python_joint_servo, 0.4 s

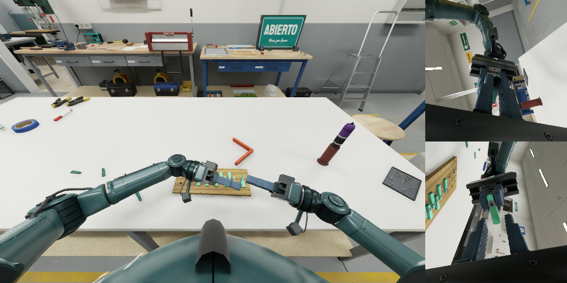R joints -10 52 -20 121 138 -31 -36, 364 -113 166, 39 92 1, -47 19 86, 27. L joints 44 28 -70 90 143 -56 -36, 353 -73 151, -37 -93 -1, 47 -18 -86, 10. Torso joints 373. Base. Head 0 42. Camera 113 0 548, 74 0 -67, 0 -100 0
right.servo_j([-0.177, 0.906, -0.340, 2.119, 2.404, -0.544, -0.630])
right.gripper.move(0.027)
left.servo_j([0.766, 0.493, -1.218, 1.565, 2.504, -0.983, -0.622])
left.gripper.move(0.010)
torso.move(0.373)
base.move(0.000, 0.000, 0.000)
head.move(0.003, 0.733)

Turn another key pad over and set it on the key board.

right.servo_j([-0.125, 0.875, -0.397, 2.109, 2.366, -0.518, -0.612])
left.gripper.move(0.000)
